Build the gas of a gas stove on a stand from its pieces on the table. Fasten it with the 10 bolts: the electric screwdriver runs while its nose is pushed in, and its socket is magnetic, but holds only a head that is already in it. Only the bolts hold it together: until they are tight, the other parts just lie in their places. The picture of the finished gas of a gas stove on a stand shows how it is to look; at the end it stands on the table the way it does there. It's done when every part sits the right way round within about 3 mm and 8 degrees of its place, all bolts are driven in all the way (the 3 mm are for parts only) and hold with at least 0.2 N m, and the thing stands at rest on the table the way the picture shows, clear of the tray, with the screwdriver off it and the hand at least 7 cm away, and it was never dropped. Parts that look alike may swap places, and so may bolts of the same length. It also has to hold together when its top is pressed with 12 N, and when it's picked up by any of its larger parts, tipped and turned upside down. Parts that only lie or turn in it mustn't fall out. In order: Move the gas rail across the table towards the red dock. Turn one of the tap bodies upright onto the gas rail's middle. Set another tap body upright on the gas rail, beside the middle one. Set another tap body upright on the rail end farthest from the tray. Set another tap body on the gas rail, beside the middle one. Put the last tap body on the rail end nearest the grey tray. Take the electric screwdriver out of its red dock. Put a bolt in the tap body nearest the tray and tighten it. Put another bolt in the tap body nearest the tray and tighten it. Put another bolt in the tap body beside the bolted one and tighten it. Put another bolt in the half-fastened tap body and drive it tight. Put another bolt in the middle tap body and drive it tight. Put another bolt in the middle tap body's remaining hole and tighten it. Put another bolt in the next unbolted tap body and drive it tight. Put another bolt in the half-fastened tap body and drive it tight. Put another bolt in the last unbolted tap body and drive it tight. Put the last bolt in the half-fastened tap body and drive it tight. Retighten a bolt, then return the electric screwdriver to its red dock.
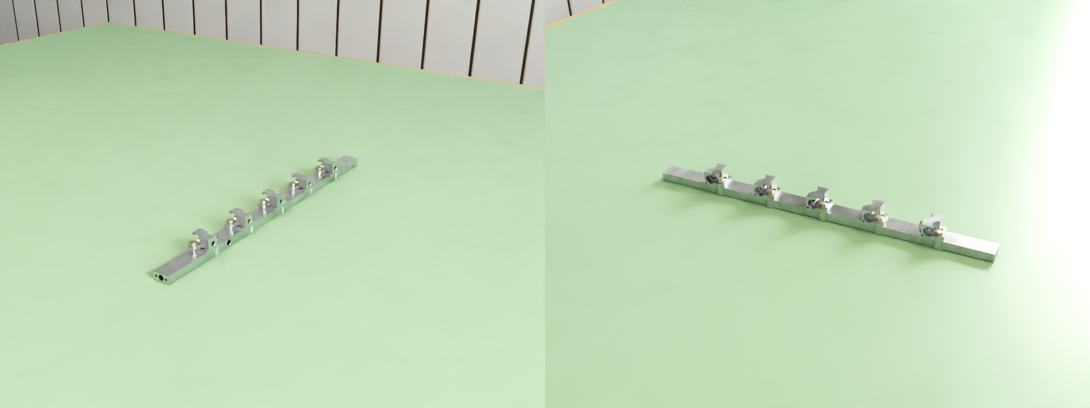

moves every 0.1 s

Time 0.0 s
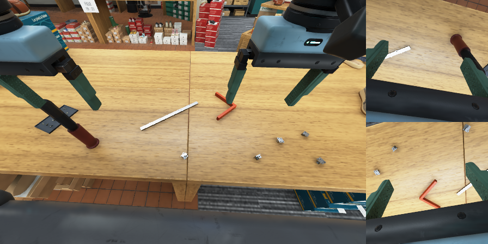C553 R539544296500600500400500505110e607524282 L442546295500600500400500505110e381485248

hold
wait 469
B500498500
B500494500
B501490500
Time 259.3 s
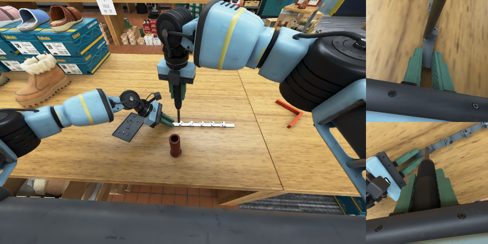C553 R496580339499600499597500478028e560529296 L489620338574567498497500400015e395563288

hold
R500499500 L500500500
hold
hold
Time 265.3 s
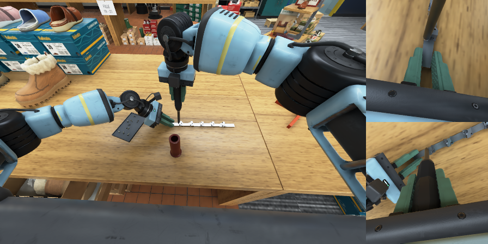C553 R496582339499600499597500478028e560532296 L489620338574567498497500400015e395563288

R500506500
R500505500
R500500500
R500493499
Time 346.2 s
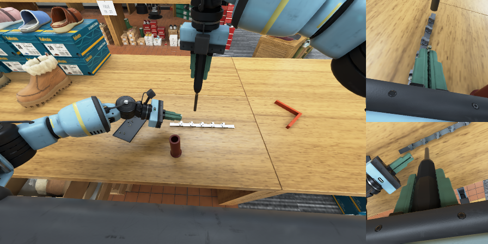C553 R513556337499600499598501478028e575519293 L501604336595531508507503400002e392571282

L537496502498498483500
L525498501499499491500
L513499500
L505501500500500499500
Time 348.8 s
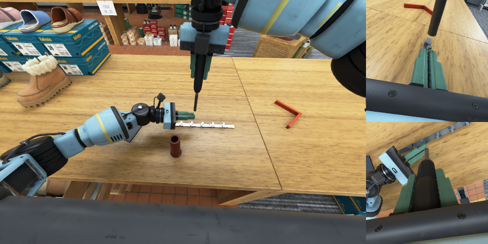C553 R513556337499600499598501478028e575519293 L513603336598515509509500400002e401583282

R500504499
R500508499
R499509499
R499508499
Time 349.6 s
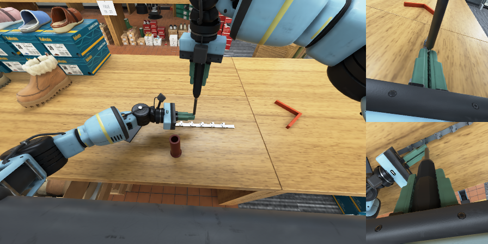C553 R513562336499600499598501478028e576521294 L513604336598516509509500400002e401583282

R500506499 L501496500500500497500
R500505499 L501496500500500495500
L501495501501500494500
R500504500 L502495500501500493500
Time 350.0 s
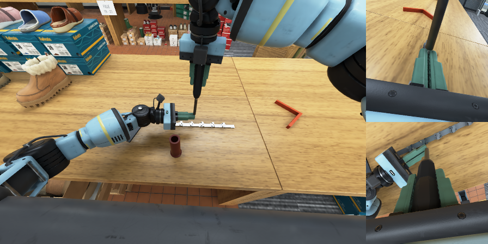C553 R513562336500600500598500478028e576522294 L513603336599511509509500400002e402584281

L501496500501500494500
L501496500501500494500
hold
hold
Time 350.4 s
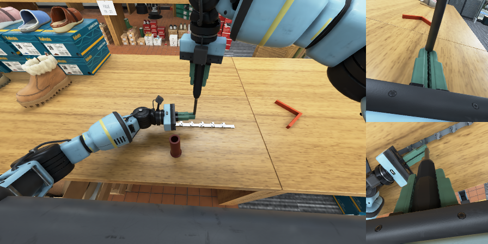C553 R513562336499600499598501478028e576522294 L514603336600504509509500400002e404588279

hold
L500498500
R500501500
R501499500
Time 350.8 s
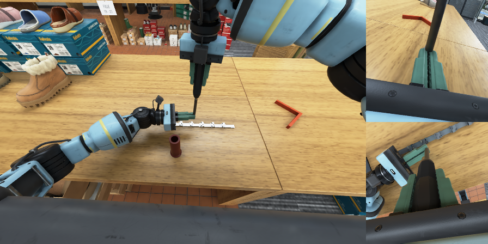C553 R513562336499600499598501478028e576522294 L514602336600504509509500400002e404588279

R500498499
R500499499
hold
hold
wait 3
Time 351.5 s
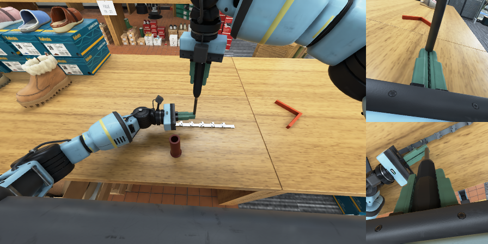C553 R513561336499600499598501478028e576521294 L514602336600504509509500400001e404589279

hold
R500500500
hold
hold
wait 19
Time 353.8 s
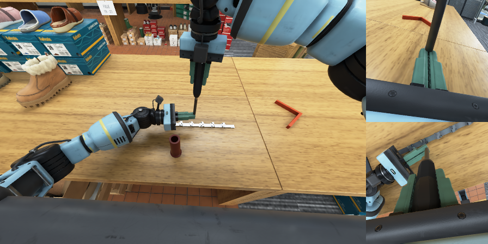C553 R513561336499600499598501478028e576521294 L514602336600504509509500400001e404589279

L500500500500500500514
L500500500500500500508
hold
hold
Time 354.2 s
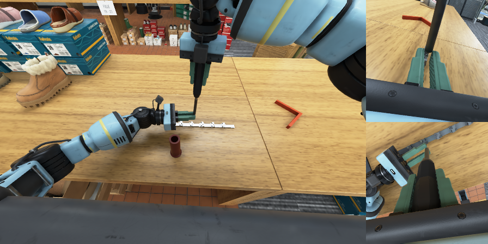C553 R513561336499600499598501478028e576521294 L514602336600504509509500400010e404589279

hold
L500500500
L496500500500500501500
L489501500500500502500
L483504501499501508511
L480509503499503518500
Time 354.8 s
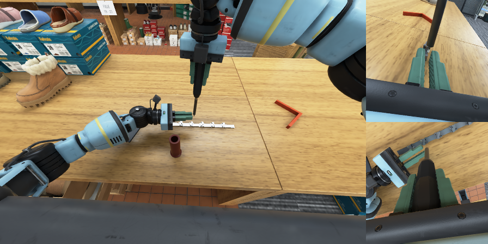C553 R513561336499600499598501478028e576521294 L510603336599510508508500400009e400585279

L480512504500504524522
L481517504499504527500
R500503500 L485520503499505528500
R500509499 L491523502499505526500
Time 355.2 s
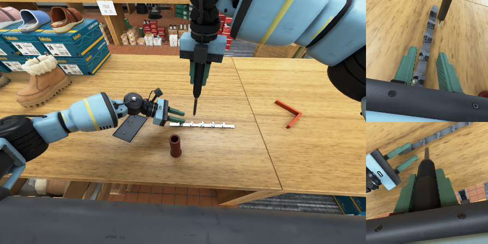C553 R513562336499600499598501478028e576522294 L502610338589546502501501400031e397566288

R501518500 L495523501499504522500e516467519
R501526501 L497518500500502516500
R501528501 L499513500500501510504
R500524500 L500511500
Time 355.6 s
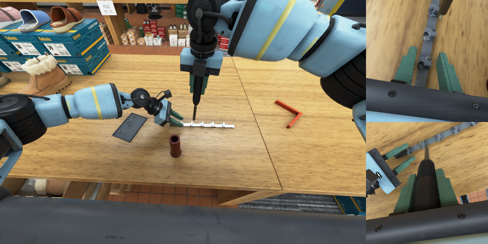C553 R513572336499600499598501478028e578527294 L500618338574567498498500400032e402556294

R500518500 L500508500
R500513500 L500504500500501500497
R500507500 L501501500500500500465
L500500500500500500500
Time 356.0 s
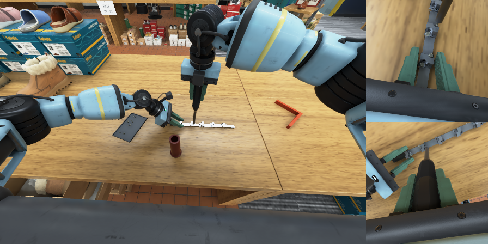C553 R514579336499600499598501478028e578530295 L500620339574567498497500400019e403557294

R500500500
hold
hold
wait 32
R499499500
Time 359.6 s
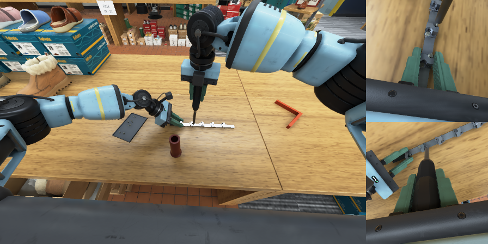C553 R514579337499600499598501478028e578530295 L500620339574567498497500400019e403557294

R498499500
hold
R499500500
R500502500
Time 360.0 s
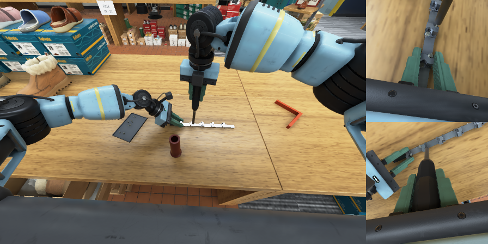C553 R513579337499600499598501478028e578530295 L500620339574567498497500400019e403557294

R500503500
R500504500
R499504500
R500503500
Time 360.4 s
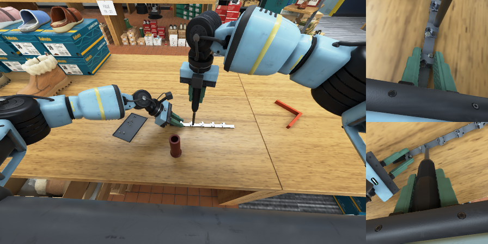C553 R513581337499600499598500478028e578532295 L500620339574567497497500400019e403557294

R500502500
R500499500
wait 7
R500501500
R500504500
R500506500
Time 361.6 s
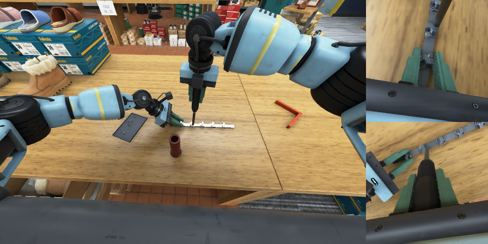C553 R513581337499600499598501478028e578532295 L500620339574567498497500400019e403557294

R500506500
R500505500
R500506500
hold
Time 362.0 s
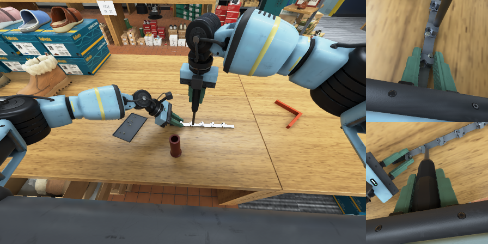C553 R513582337499600499598501478028e578532295 L500620339574567498497500400019e403557294

R500506500
hold
R500506500
hold
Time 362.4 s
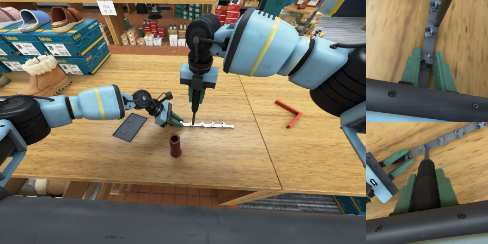C553 R513582337499600499598500478028e578532295 L500620339574567498497500400019e403557294

hold
R500506500
R500507500
hold
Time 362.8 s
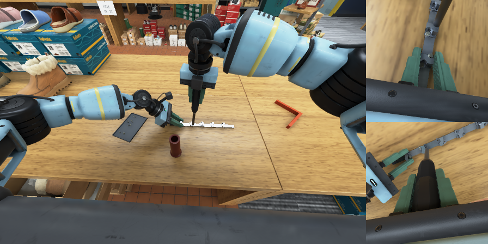C553 R513582337499600499598500478028e578532295 L500620339574567498497500400019e403557294

R500506500
hold
R500506500
hold
